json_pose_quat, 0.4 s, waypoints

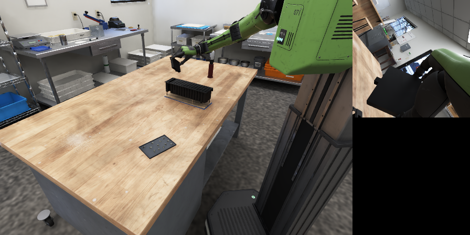R 373 -678 238, 74 -13 -66, 62 52 59, 48, tips 16 4 125, 14 91 126, 6 45 63, -10 43 56. Base. Camera 492 551 606, -8 -84 -54, -100 10 0
{"arm": {"position": [0.373, -0.678, 0.238], "rotation": [0.387, 0.469, 0.780, 0.147], "gripper": 0.048, "thumb": [0.016, 0.004, 0.125], "index": [0.014, 0.091, 0.126], "middle": [0.006, 0.045, 0.063], "ring": [-0.010, 0.043, 0.056]}, "base": [0.000, 0.000, 0.000]}

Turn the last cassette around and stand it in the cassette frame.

{"arm": {"position": [0.395, -0.690, 0.213], "rotation": [0.449, 0.407, 0.795, 0.001], "gripper": 0.033, "thumb": [0.018, 0.035, 0.121], "index": [0.017, 0.062, 0.124], "ring": [-0.011, 0.042, 0.056]}}
